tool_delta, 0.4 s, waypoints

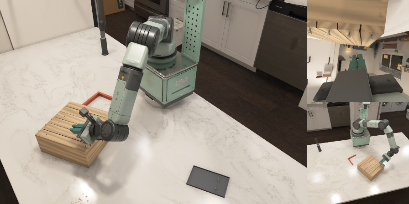R -304 750 776, -77 42 47, -38 29 -88, 6. Camera 913, 0 62 78, 100 0 0

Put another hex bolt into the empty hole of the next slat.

R470445629517498535494
